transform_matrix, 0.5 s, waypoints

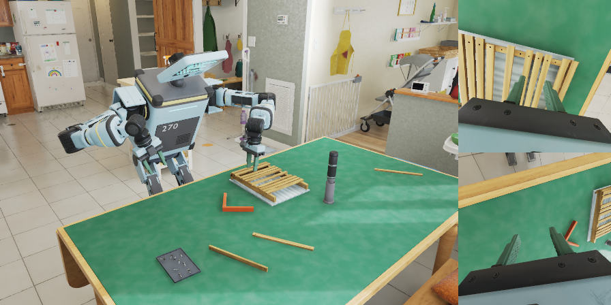R 441 -307 182, 7 34 -94, 3 94 34, 59. L 550 137 94, 0 -8 -100, -100 4 0, 38. Base. Camera 1713 -932 804, -72 58 -37, 63 78 0
right matrix: -0.997 0.027 0.066 0.441 0.048 0.940 0.337 -0.307 -0.053 0.340 -0.939 0.182; gripper: 0.059
left matrix: -0.044 -0.999 -0.003 0.550 -0.996 0.044 -0.077 0.137 0.078 0.000 -0.997 0.094; gripper: 0.038
base: 0.000 0.000 0.000

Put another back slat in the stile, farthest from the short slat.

right matrix: -0.997 0.027 0.066 0.441 0.048 0.940 0.337 -0.307 -0.053 0.339 -0.939 0.182
left matrix: -0.045 -0.999 -0.002 0.549 -0.996 0.045 -0.079 0.137 0.079 -0.001 -0.997 0.147; gripper: 0.044
